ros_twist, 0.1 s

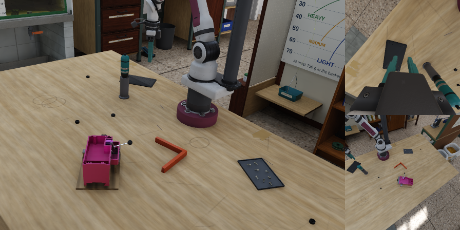R -33 -353 139, 1 2 -100, 73 68 2, 29. Camera 973 785 699, -63 -60 -49, -72 68 9

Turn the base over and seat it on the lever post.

twist: {linear: {x: -0.028, y: -0.008, z: -0.170}, angular: {x: 0.00, y: 0.02, z: -0.23}}
gripper: {position: 0.029}
